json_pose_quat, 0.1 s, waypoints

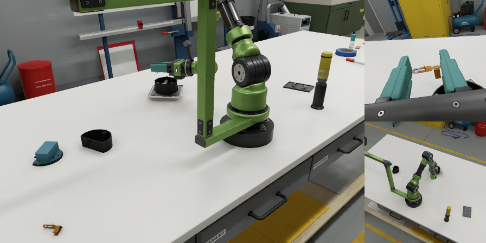R 455 14 891, 88 46 -8, 46 -89 -8, 42. Camera -573 751 1269, 69 -58 -44, -65 -76 -2
{"arm": {"position": [0.455, 0.014, 0.891], "rotation": [0.189, -0.720, -0.146, -0.651], "gripper": 0.042}}

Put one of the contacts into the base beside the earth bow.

{"arm": {"position": [0.453, -0.001, 0.874], "rotation": [0.123, -0.730, -0.125, -0.660], "gripper": 0.040}}
